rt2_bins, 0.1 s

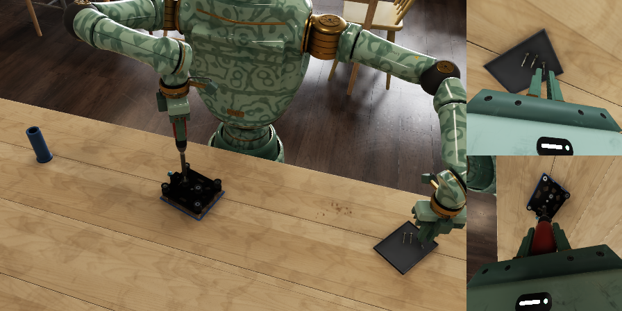R 474 -53 241, -1 0 -100, 87 50 0, 34. L 449 605 39, 0 1 -100, -23 97 1, 12. Base. Camera 1168 294 917, -68 -20 -71, -30 95 2

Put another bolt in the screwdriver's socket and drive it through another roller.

0 128 128 126 128 128 128 255 128 128 128 128 128 128 228 128 128 128
